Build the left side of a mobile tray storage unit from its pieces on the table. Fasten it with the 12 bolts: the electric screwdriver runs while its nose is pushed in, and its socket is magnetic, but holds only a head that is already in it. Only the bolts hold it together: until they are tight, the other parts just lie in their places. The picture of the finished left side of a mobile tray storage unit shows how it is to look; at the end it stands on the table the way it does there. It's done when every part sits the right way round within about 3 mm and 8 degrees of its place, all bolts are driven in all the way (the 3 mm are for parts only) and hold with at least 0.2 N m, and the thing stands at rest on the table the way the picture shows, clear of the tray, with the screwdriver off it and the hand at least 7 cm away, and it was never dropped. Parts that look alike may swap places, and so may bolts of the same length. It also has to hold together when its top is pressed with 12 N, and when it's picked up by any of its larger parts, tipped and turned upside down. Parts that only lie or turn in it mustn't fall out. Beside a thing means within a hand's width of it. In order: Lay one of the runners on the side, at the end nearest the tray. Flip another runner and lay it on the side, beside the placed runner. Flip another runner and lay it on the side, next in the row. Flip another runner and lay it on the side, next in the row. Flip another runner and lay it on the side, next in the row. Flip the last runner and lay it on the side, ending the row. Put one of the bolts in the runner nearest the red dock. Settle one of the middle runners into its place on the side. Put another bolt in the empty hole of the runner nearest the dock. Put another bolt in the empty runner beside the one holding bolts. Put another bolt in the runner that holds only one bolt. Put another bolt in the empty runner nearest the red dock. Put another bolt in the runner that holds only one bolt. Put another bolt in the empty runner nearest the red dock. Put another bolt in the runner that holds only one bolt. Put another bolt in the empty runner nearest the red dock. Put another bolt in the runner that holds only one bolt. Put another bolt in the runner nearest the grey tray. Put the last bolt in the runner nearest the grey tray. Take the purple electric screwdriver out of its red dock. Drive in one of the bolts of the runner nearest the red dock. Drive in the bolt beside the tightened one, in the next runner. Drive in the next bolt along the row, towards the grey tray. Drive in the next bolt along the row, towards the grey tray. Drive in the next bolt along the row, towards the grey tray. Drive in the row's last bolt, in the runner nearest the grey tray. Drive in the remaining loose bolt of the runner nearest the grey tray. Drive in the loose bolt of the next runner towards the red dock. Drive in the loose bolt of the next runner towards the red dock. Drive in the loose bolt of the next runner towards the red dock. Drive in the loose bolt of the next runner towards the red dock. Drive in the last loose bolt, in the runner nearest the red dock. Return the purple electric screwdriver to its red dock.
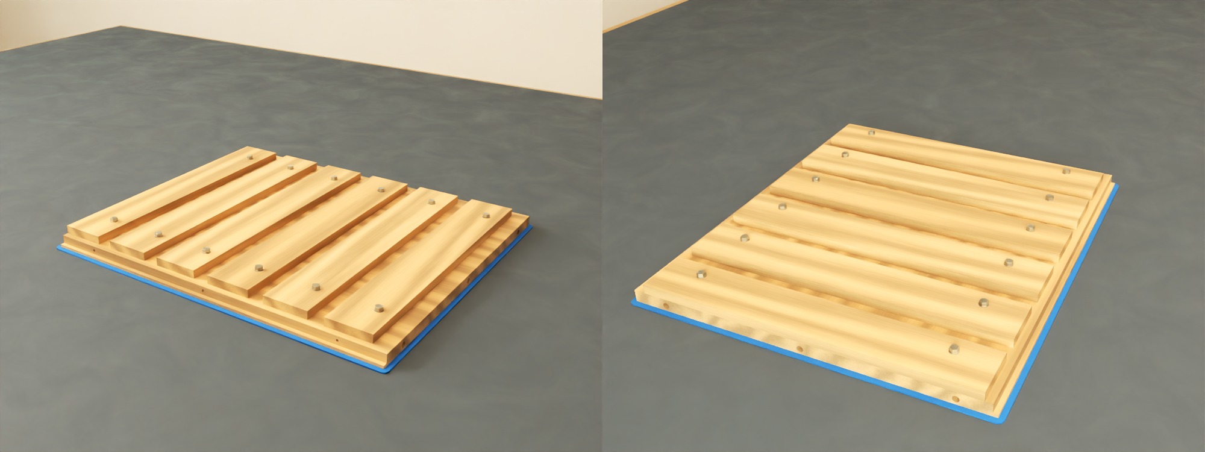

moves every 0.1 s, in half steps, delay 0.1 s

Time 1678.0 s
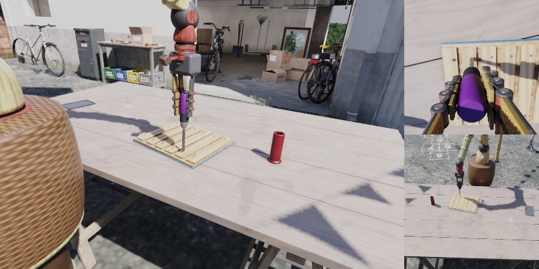C525 R486570436499600499421500561030e428422401

R496504498
hold
hold
hold
R496504498
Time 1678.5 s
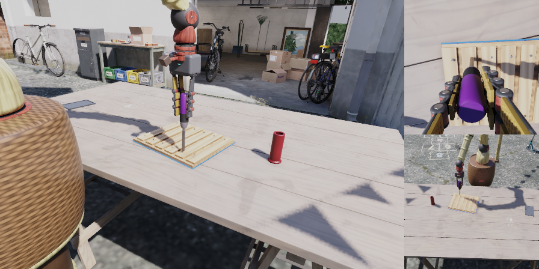C525 R486571437499600499421500561030e428422402

hold
hold
hold
hold
hold
